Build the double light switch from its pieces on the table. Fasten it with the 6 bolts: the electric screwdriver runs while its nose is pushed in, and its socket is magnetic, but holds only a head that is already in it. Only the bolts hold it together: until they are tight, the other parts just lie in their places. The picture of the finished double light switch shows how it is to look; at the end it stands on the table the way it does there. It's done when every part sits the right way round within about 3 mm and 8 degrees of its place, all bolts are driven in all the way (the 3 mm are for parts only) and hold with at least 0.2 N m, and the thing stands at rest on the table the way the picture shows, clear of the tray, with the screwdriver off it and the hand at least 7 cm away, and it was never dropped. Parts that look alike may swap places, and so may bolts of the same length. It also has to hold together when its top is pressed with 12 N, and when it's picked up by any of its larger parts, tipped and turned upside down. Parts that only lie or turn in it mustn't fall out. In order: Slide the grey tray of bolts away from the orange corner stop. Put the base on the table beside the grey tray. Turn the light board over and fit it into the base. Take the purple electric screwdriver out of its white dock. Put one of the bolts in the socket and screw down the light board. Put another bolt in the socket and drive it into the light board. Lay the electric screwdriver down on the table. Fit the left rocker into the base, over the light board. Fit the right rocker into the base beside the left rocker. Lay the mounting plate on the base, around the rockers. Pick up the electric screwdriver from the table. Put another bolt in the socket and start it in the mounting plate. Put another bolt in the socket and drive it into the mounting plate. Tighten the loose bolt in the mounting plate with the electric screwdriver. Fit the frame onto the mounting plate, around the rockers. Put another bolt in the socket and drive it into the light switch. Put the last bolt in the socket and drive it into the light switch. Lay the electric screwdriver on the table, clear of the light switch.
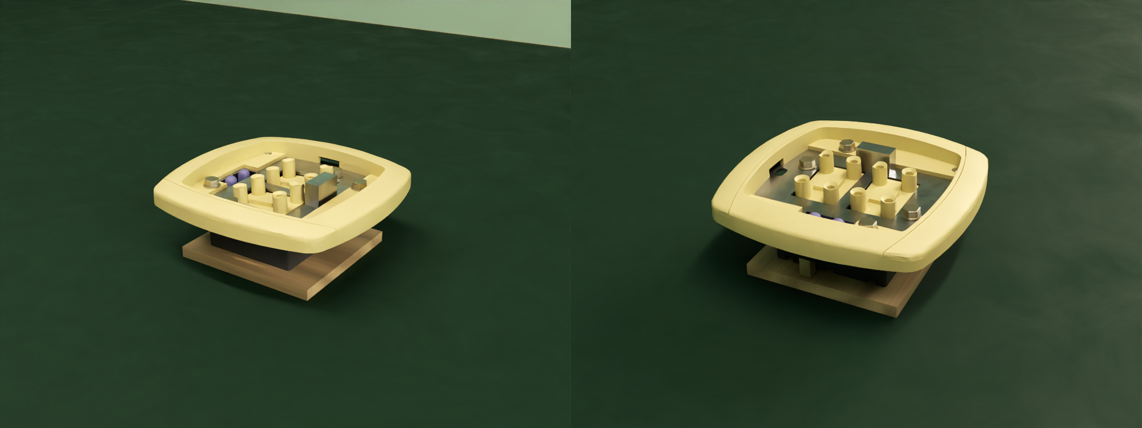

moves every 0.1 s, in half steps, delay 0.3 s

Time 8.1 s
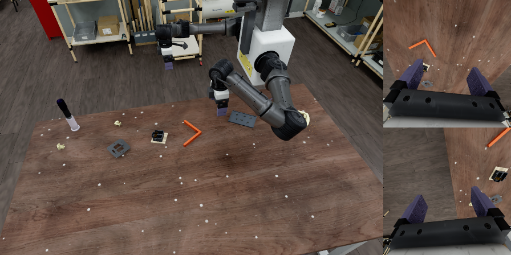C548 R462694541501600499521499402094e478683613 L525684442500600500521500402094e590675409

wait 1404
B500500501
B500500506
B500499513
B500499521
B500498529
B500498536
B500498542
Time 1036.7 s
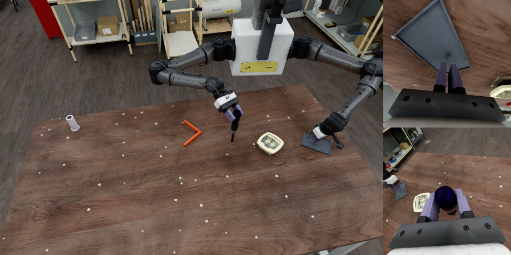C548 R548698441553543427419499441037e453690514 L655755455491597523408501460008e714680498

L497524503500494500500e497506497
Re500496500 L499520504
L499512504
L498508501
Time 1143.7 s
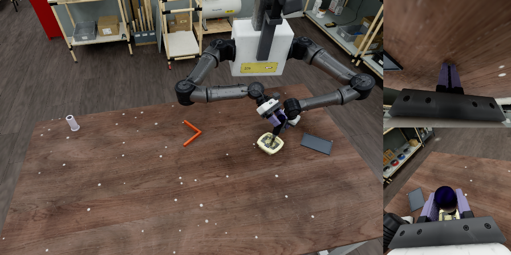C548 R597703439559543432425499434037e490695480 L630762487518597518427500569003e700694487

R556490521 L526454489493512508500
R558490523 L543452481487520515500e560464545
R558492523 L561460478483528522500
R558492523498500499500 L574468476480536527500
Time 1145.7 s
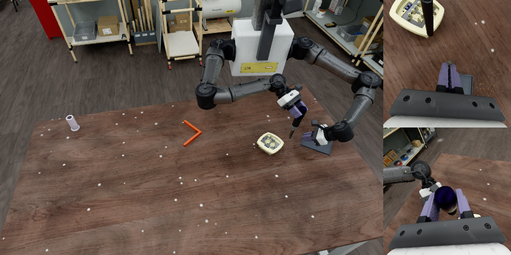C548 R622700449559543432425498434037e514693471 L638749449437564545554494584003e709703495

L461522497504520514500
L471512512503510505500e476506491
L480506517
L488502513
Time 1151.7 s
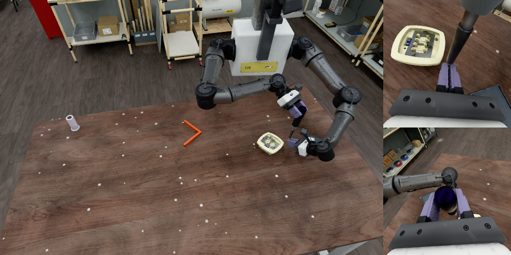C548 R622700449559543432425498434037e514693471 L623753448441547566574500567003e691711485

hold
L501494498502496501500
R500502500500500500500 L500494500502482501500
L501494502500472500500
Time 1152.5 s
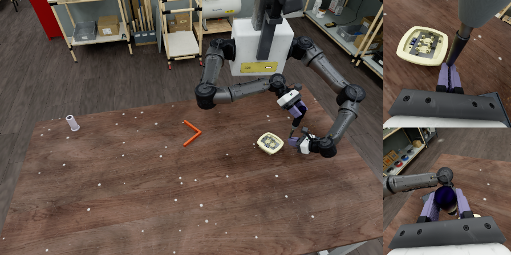C548 R622700449560542432425499434037e513693471 L623751449431548554561499579003e699710489

L501498498500468500500e536494527
Re502508501 L500498500499468502500
L499498502499468502500
L501498502500466500500
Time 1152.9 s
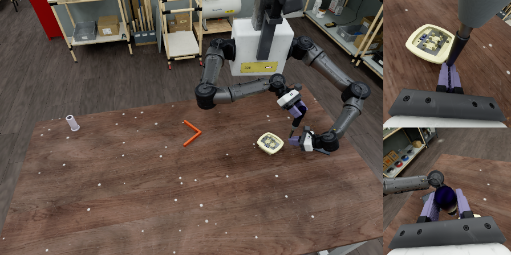C548 R622700449559542431425499434037e513693471 L622751450420548535540499592002e707710495

L501498502502466501500
L503496503499468502500
L504496501499468502500
L504498501499468502500
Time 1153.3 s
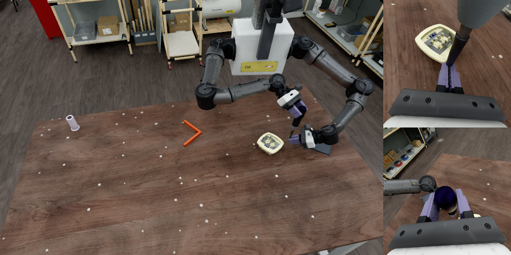C548 R622700449559542432425499434037e514694471 L622751450413548514516499599002e715709502

L502498499500468500500
L501498498500468500500
L499498498499468502500
L498498499499476502500
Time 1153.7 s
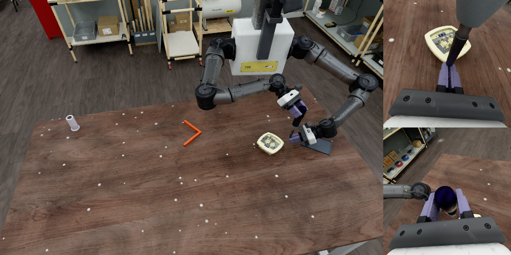C548 R622700449560542432425499434037e514694471 L622751451412548492491500600003e720707507

L499498502500494500500
L500498500500508500500
L500496500499510502500
L500496500499508502500
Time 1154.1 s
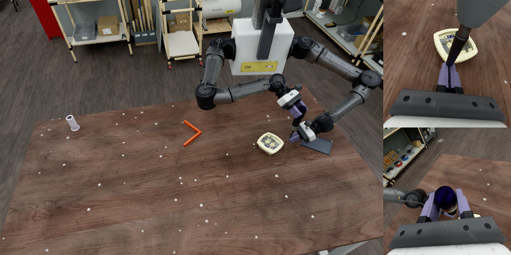C548 R622700449559542431425498434037e514694471 L622751451415547479476500597002e722704508

hold
L501498498500502500500
L501498498
hold
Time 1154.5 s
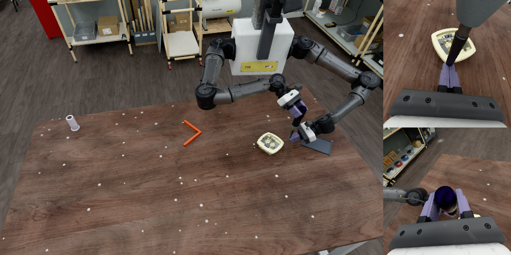C548 R622700449559542431425499434037e514694471 L622751451413547483481500598001e721706508

L500498500
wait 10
L500498500500498500500
L500502500500494500500
L502506501500490500500
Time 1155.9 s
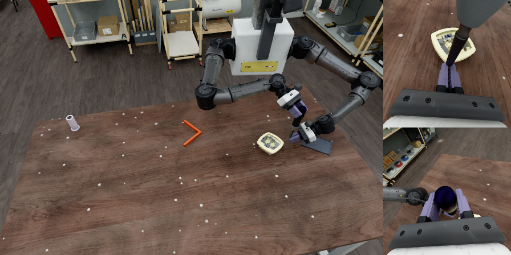C548 R622700449559542431425498434037e514694471 L622751451413547484481500598003e721706508

L504510501500488500500
L506514502500490500500
L508516502500494500500
L508514502
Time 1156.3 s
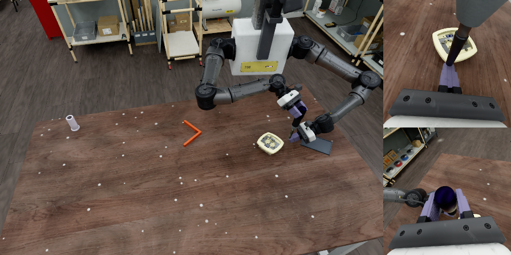C548 R622700449559542432425499434037e514694471 L622752451414547478475500597000e722705508

hold
hold
hold
hold
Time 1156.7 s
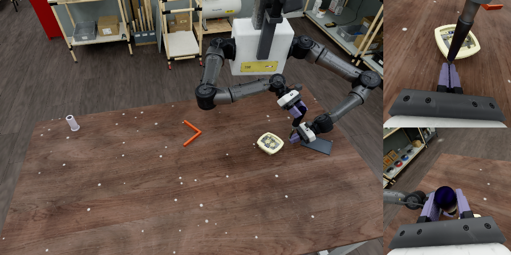C548 R622700449559543432425499434037e514694471 L623754452415547476473500596002e723706510

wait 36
L506500500
L512500501
L521500506
L531498509501500496500
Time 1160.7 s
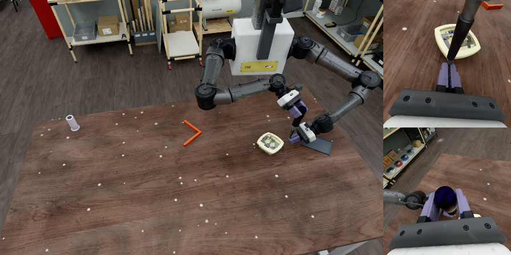C548 R622700449559542432425499434037e514694471 L623754452415547476473500596003e723706510

L543492508504500487500e519458512
L548484508507502475500
L552476507512502460500e510426501
L555476506515500448500
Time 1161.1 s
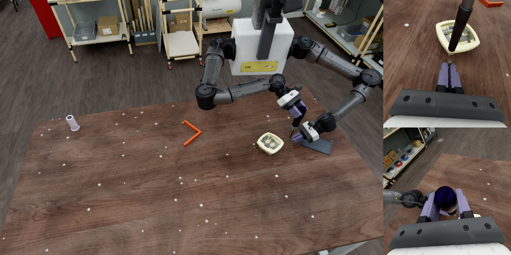C548 R622700449559542432425499434037e514694471 L630754453417551476473500596003e726702513

L558484502517500440500
L558494502518500437500
L560500503517500434500
L560506503517500436500
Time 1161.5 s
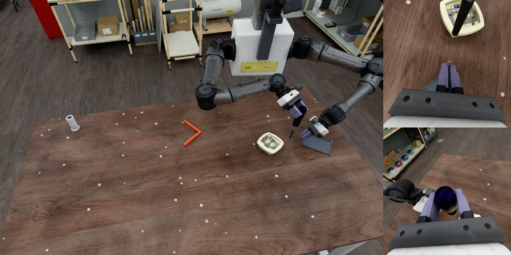C548 R622700449559542432425499434037e514694471 L642749455440578484473499596003e727686512

L559514505517500436500e460454459
L559520505518500437500
L555522504517500440500
L549526504513500448500e464504465
